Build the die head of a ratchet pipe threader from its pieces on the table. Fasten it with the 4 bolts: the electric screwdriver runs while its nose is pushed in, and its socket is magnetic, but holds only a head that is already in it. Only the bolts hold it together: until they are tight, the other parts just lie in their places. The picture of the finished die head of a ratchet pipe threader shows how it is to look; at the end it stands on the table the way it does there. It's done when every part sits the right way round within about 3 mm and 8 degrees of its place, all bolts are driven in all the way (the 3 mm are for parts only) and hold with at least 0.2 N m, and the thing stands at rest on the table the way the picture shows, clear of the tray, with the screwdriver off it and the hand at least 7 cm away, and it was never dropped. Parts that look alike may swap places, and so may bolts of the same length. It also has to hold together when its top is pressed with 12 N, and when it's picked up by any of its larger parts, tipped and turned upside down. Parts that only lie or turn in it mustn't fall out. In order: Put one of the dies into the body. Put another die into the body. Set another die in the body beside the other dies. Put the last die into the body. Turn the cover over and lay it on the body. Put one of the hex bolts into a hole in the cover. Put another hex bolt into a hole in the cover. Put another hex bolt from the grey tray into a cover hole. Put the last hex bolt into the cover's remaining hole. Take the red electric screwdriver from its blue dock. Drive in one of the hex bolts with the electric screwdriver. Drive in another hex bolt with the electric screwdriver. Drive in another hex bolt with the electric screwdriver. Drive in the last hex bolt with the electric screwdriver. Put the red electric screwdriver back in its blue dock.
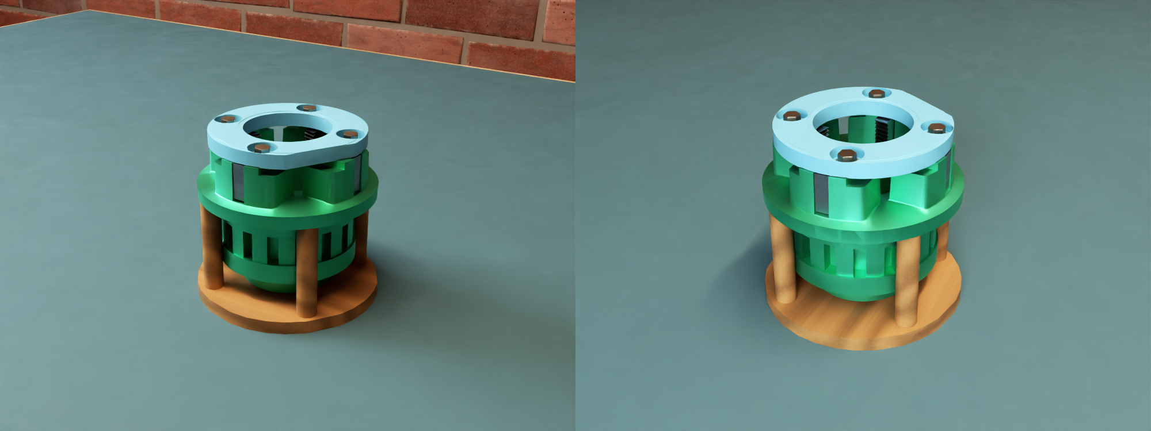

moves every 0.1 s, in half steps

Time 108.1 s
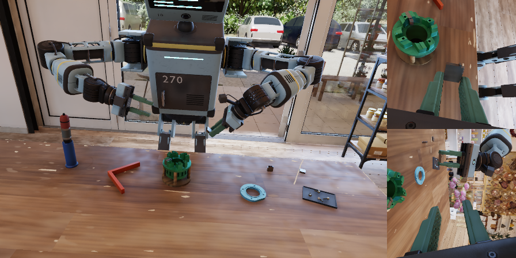C526 R469584459596525486527404510031e360551516 L522606465436573525516481597022e617549497

R540484466568508511500 L460450492534476518500
R542492478568512513500 L476472496520486512500
R542498492568514513503 L490488500508494506500
R542502502568516515500e558424459
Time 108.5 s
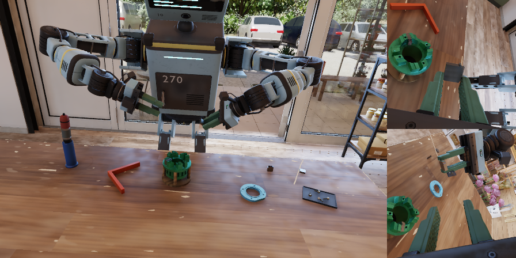C526 R478582454592538495533414460034e371536504 L516599464426561528507466594022e616550496

R542504508566518517500 Le500498500
R542504508564520519500 L500500498500500500500
R540516510564522519503e572438471
R542498506560524519500e574434477
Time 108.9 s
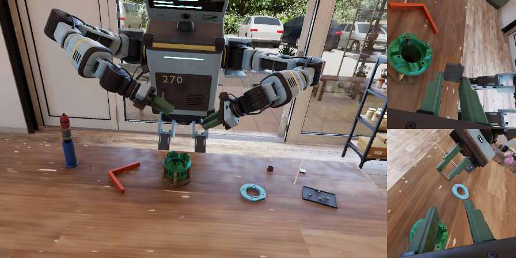C526 R486583456587549502534443425037e385521497 L516599464426561529507465593022e615550496

R540508508562526523500e570456477
R540506508560526525500e564470479
R540506508558528525504e562476481
R542502508556530527500e562478483
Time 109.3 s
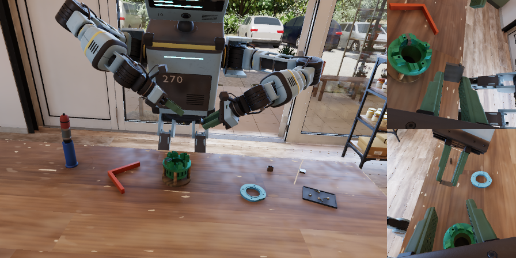C526 R496584458578561512521492402041e399513492 L516598464426561528507465594022e615550496

R540506508554530527500e560488483
R540508508548530525500e554496485
R538514510538526522500e548502485
R534516510526516514500
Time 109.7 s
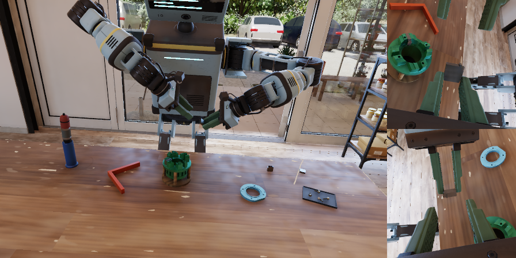C526 R504586460569569519498529404041e411512489 L516599464426561528507465594022e616551496

R526516506516510508500
R514512504
R506506502
hold
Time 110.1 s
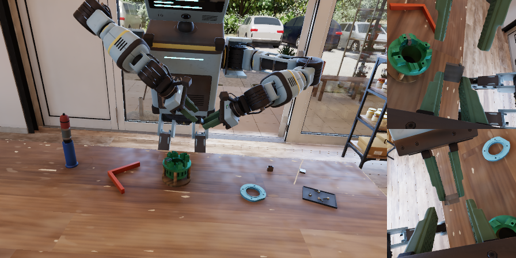C526 R508589461568570521492535407041e415512487 L516598464426561528507465594022e615550496

hold
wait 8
R502502500
R504504500
R508508502498496498500
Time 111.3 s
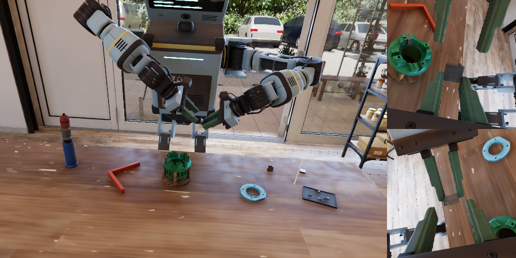C526 R508589461568570521493535407041e416513487 L516598464426561528507465594022e615550496

R514514506496494498500
R518520508
R520520508498498498500
R518518506
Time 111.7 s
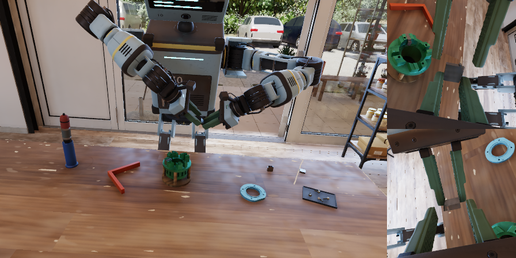C526 R512593462568570522496533406041e418515485 L516598464426561528507465594022e615550496

R514514504
R510510502
hold
hold
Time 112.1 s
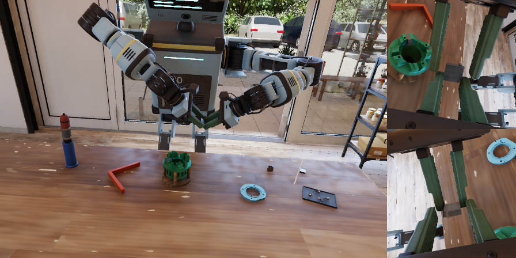C526 R514595463568570522496533406041e420517484 L516598464426561528507465594022e615550496

R500500500500500500460
hold
R500500500
hold
